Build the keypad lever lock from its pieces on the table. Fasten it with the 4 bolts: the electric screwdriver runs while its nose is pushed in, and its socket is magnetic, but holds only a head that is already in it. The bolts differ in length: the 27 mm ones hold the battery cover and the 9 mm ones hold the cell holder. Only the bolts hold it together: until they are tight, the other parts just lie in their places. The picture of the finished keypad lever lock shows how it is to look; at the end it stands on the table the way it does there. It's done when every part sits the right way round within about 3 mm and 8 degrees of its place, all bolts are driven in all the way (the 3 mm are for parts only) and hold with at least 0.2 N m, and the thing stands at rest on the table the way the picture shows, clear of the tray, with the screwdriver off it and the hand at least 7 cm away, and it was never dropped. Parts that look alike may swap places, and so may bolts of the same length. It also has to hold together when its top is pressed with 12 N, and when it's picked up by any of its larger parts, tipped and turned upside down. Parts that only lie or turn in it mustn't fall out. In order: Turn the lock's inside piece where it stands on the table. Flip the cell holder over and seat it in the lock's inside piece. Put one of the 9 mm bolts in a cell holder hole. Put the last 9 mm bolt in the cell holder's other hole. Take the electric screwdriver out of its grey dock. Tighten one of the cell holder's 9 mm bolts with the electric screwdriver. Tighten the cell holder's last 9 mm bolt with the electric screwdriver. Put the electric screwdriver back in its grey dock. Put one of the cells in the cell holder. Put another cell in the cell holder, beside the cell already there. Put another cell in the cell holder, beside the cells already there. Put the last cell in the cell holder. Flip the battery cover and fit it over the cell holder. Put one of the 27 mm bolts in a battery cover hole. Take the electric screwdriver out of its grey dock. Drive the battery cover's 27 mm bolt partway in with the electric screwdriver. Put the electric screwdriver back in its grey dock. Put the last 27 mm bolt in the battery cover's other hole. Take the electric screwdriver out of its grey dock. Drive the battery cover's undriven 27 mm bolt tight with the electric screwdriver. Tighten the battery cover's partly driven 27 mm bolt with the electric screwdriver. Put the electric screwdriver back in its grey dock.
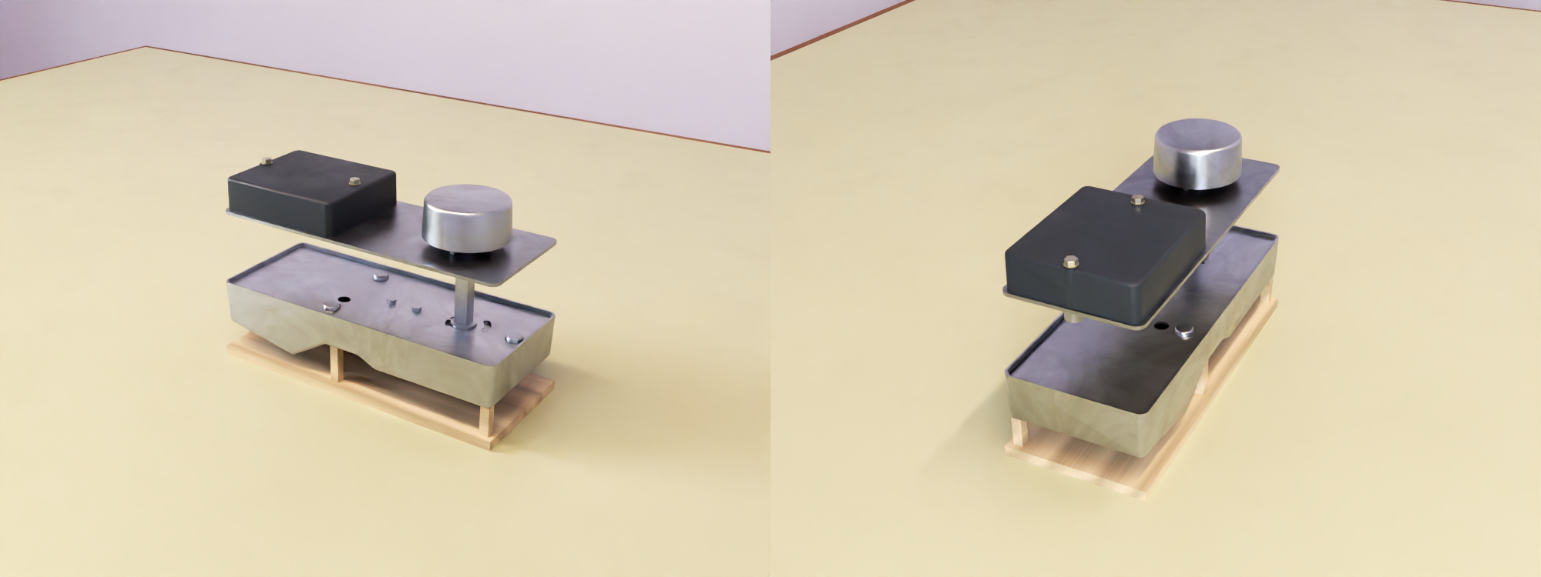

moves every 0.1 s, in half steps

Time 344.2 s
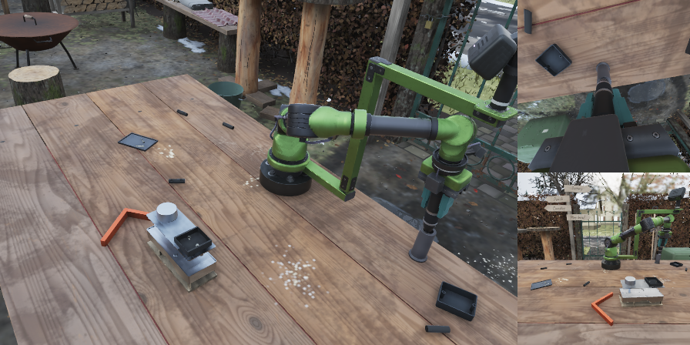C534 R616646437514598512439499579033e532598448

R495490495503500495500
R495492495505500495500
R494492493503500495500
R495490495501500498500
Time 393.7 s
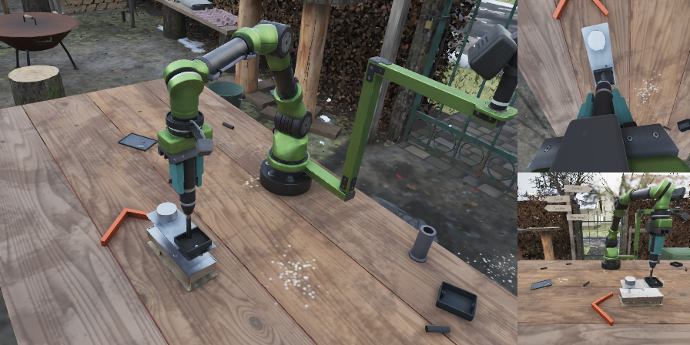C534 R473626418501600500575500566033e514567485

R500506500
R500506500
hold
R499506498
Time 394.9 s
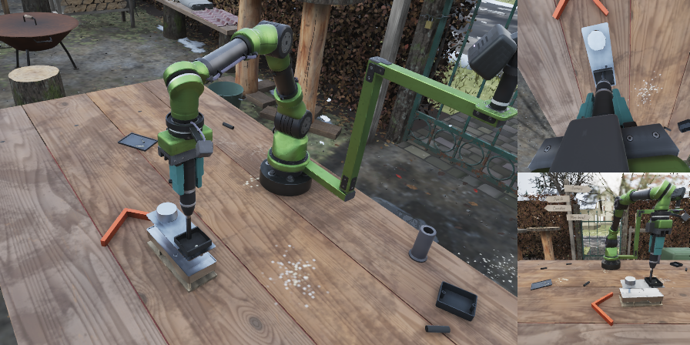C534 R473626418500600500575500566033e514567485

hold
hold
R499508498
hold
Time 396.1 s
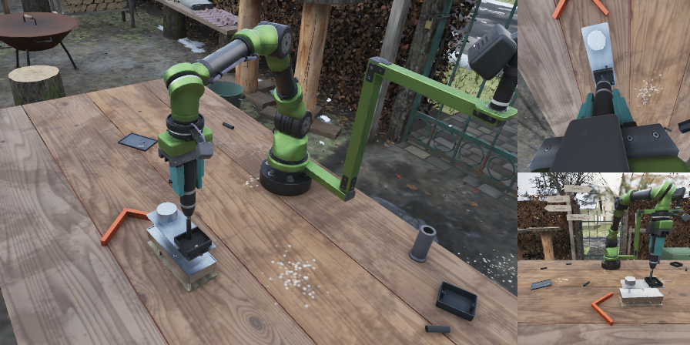C534 R473627418500600501575499566033e514567484

hold
hold
hold
R500506500
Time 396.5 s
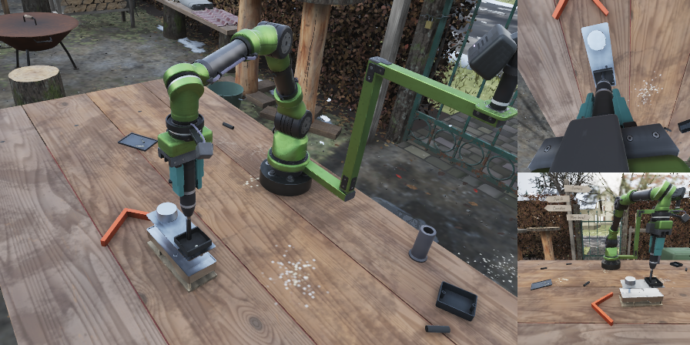C534 R473627418500600500575499566033e514567484

hold
R500508500
hold
hold
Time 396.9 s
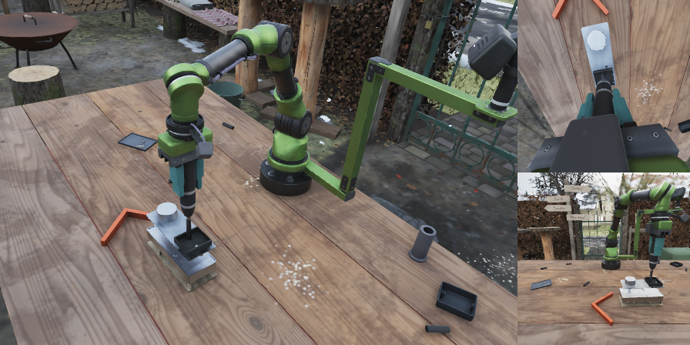C534 R473627418500600500575500566033e514567485

hold
hold
hold
hold
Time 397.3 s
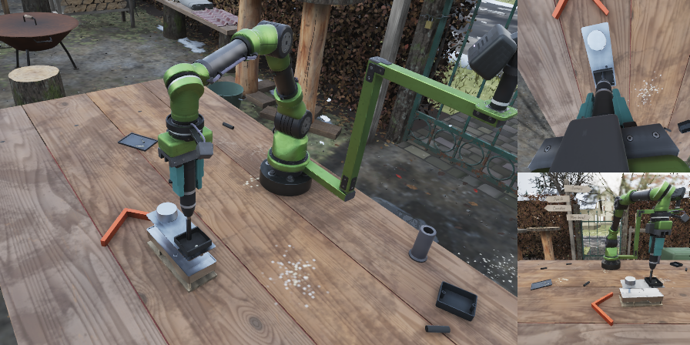C534 R473627418500600500575500566033e514567485

hold
hold
R499508498
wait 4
Re525500485
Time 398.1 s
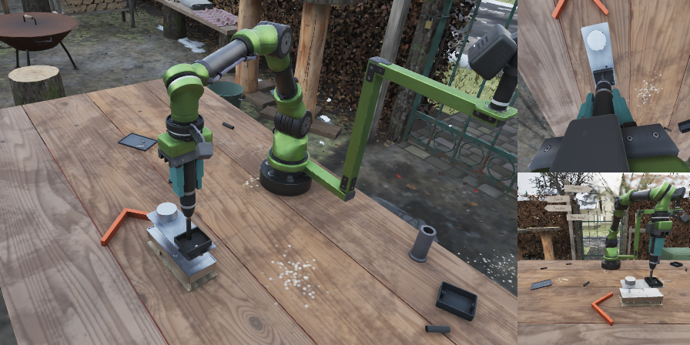C534 R473627418501600500575499566033e514567484

hold
hold
hold
hold
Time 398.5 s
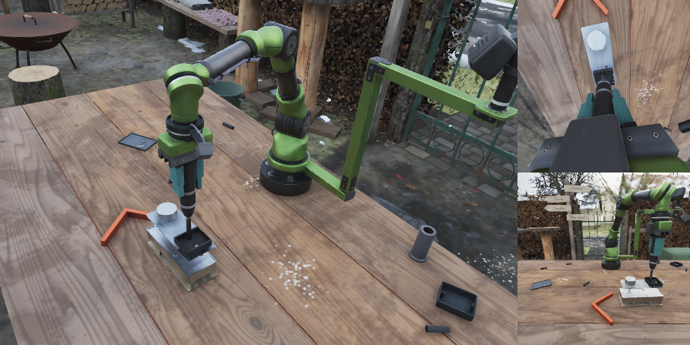C534 R473627418500600500575500566033e517567482

R500496500
R502482499
R506466498500498500500
R512448497499496498500
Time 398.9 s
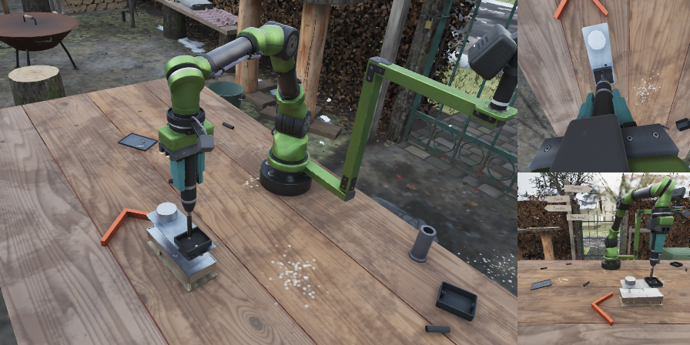C534 R474622418501600500575500566033e517567483

R535456491497486497500
R566474482495474495500
R589488478494466493500
R593492477494464493500
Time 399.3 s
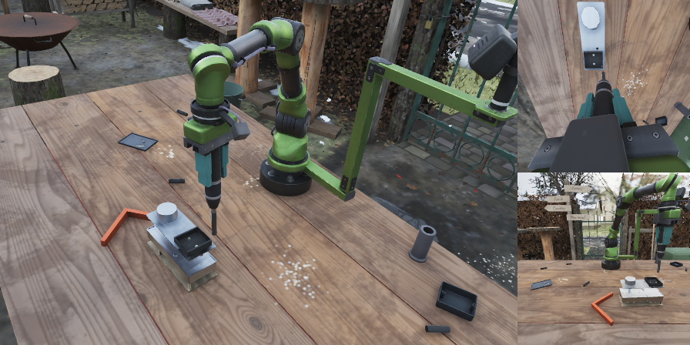C534 R489617414505600497560500580033e521565485

R593494477496464493500
R594494479495464491500
R594496480495464491500
R593496483495464491500
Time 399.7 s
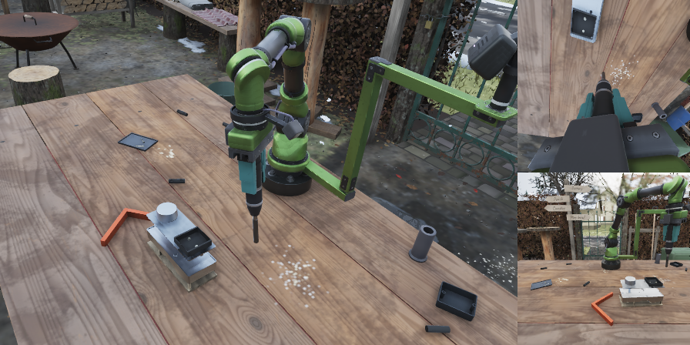C534 R507617410511599496539500592033e525563487

R593498485497464490500
R592500489498464492500
R593504493498464492500
R595504497499464490500
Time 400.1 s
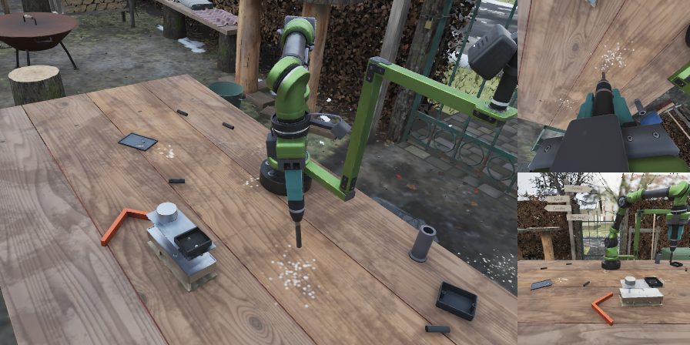C534 R530617408519598498509500600033e528563486

R593506499501464489500
R592508504499464490500
R591508508500464492500
R590508511502466491500
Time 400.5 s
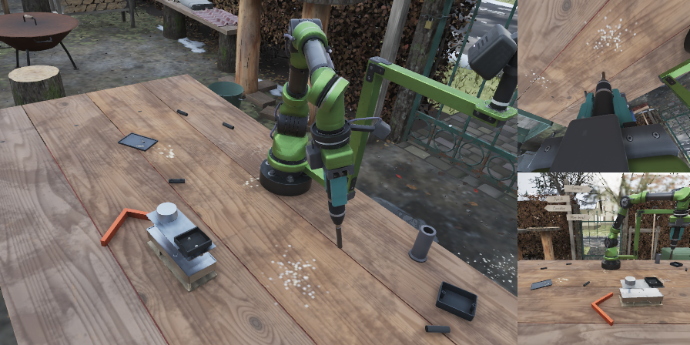C534 R550619409525597505481500598033e532563484

R589510513502468491500
R587512516502466491500
R585512516504466491500
R585510516504468491500
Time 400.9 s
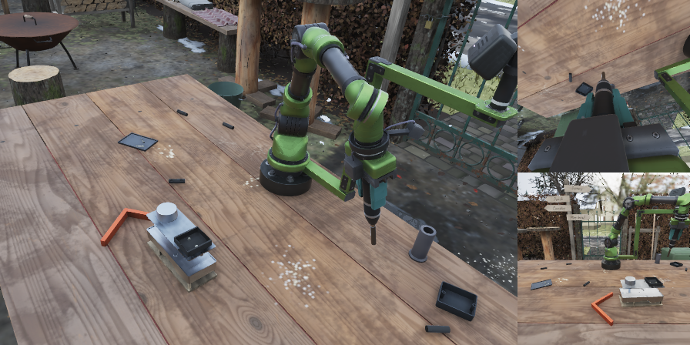C534 R569622413529595514457500590033e535565481

R583510517504470493500
R580510520503474495500
R570508522503480495500
R565506526503486495500e508506492
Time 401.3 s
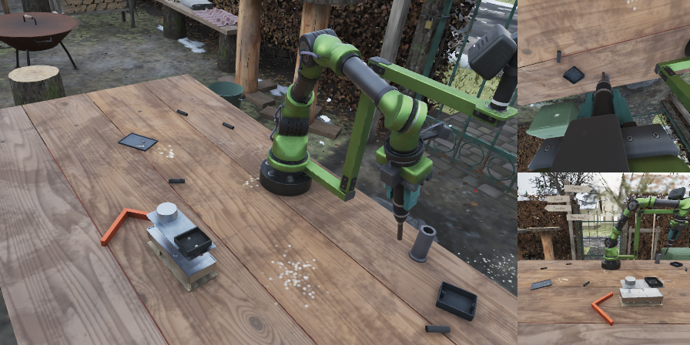C534 R586625417529593521442500581033e539567477

R557504528501492498500
R552504529e505498503
R548502530
R543502530e499498502
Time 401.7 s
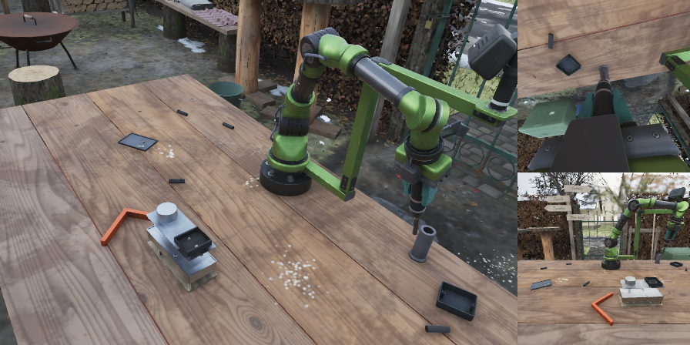C534 R597626424529593522440500580033e541567477

R545500529
R543502528e502500499
R540500526
R531502521e499502496
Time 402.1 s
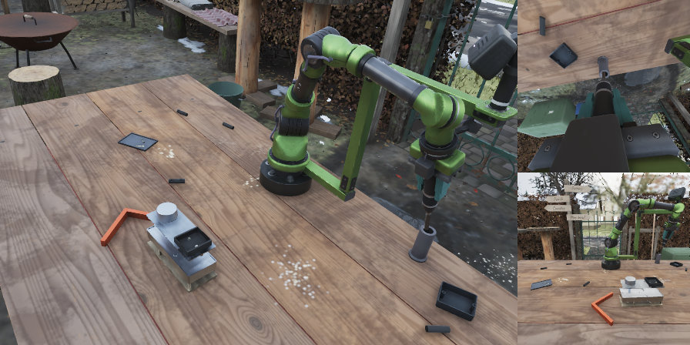C534 R606627430529593522440500580033e541567477

R521500515
hold
R502498501501498498500
hold
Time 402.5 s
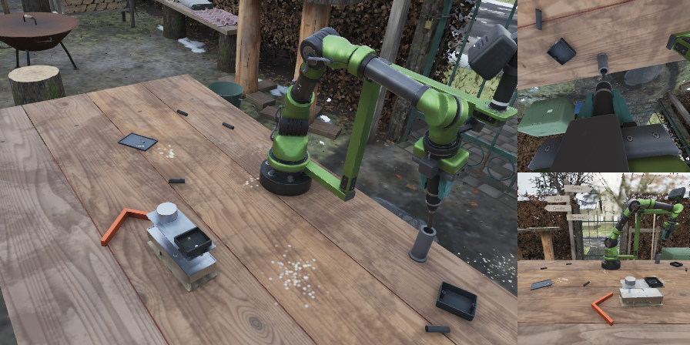C534 R608627431530593523439500579033e541567477

R500498500500500500500
hold
hold
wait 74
R503508503
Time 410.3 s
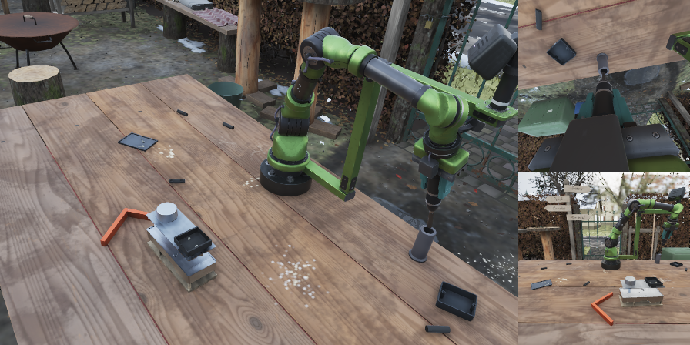C534 R608627431529593522439500580033e541567477

R506518507
R506524509
R506526509499500502500
R508526506
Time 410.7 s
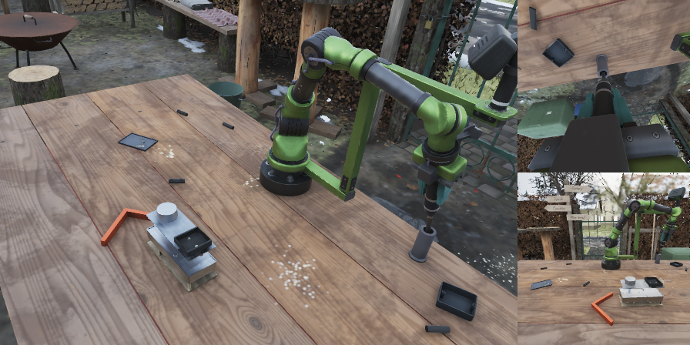C534 R610633433528593522439500580033e541568477

R507526504
R505524505499500502500
R506520507497500503500e498504492
R508518506497500503500
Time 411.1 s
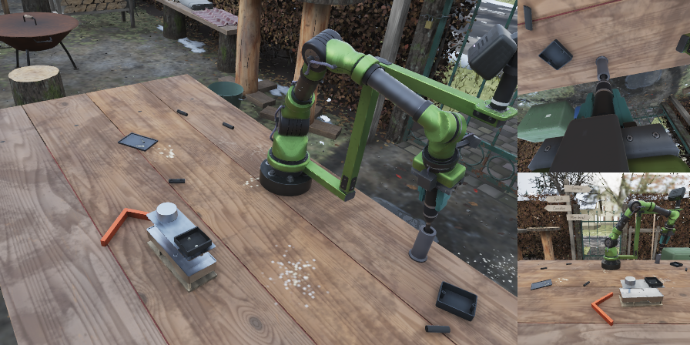C534 R611638434527594521439500580033e542568476

R508518506495500505500e500506492
R510516508494500508500
R508516508494500508500
R511514509492500508500e510502497
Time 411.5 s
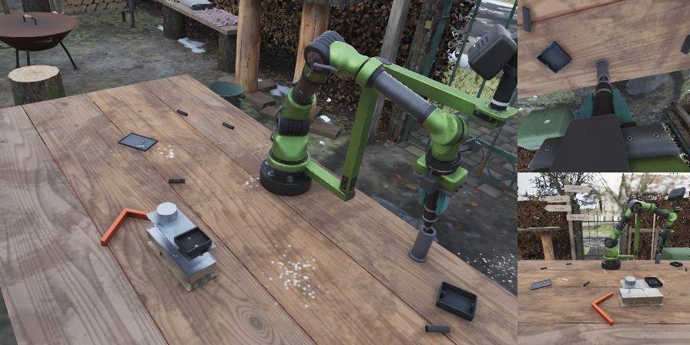C534 R613643436521596516439500580033e543569475

R510514508492500510500
R508510506496500507500
R503504503497500503500
R502500501
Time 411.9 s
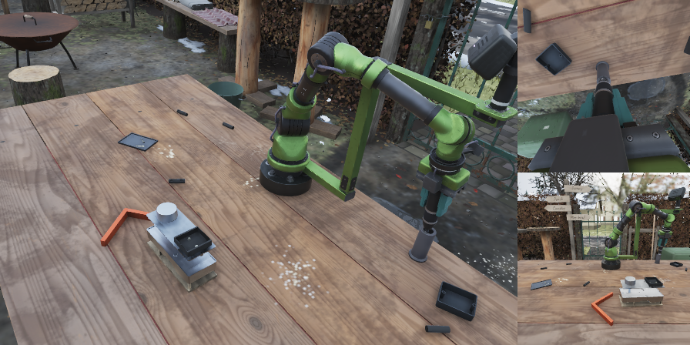C534 R615645437517598513439500580033e545569475

hold
hold
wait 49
Re493506489
R500498500501500502500e482514478
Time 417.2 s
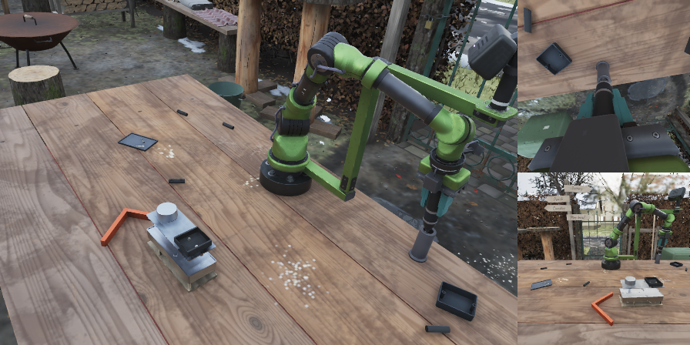C534 R615645437517598513439500579033e544570474

Re477520469
Re475522468
Re473524468
Re475528468
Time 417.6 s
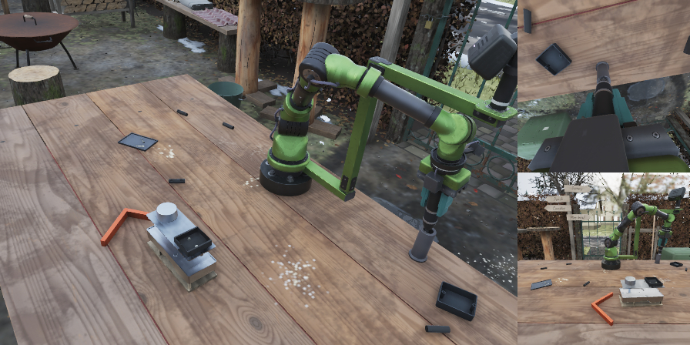C534 R615645437516598513439500580033e539575467

Re474530466
Re476532467
hold
hold
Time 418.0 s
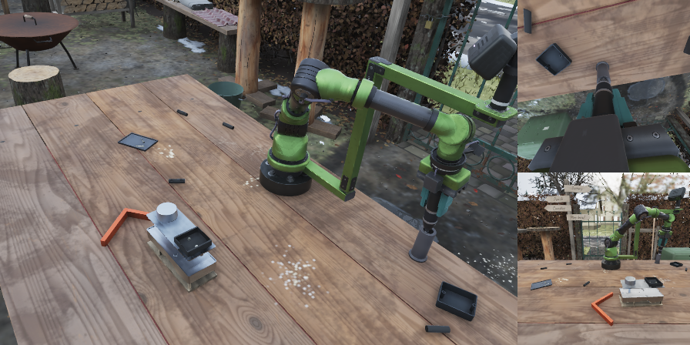C534 R615645437516598513439500580033e535580461

hold
hold
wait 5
Re494506493
Re489518484
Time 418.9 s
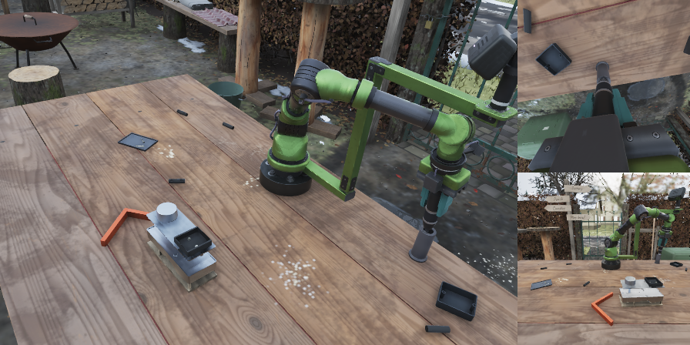C534 R615645437516598513439500579033e535581460

Re487528477
Re486534473
Re486536473
R500504500501500502500
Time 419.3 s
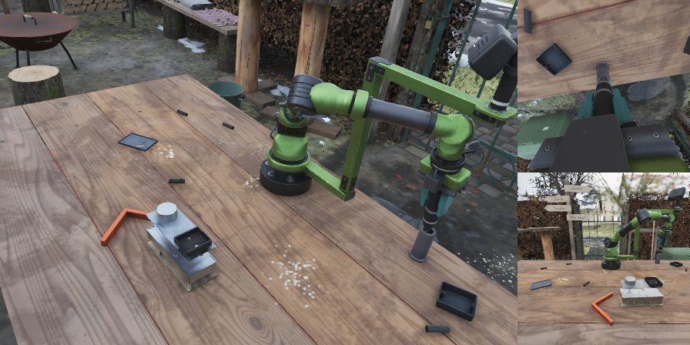C534 R615645437516598513439500580033e532588455

R503510503497500505500
R507510504494500508500
R508508506494500510500
R508506508494500510500
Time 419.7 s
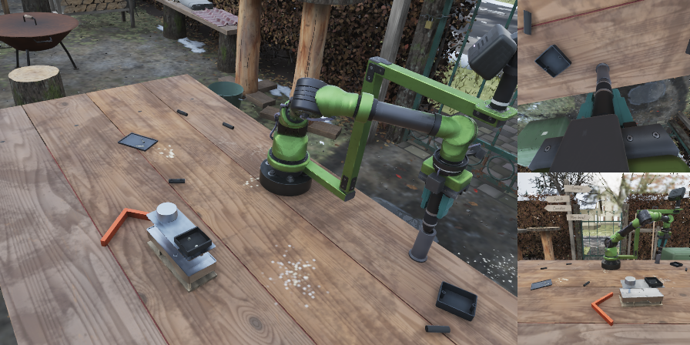C534 R616647438511599510439499580033e536588455

R510504508492500508500
R512502507492500508500
R510504508494500508500
R510506508494500508500e520504499
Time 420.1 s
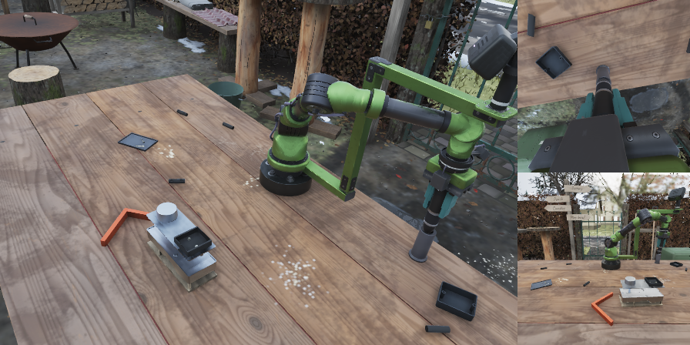C534 R618648439504600504440499580033e541586456

R508510508494500508500
R508510506
hold
R503510503503498497500
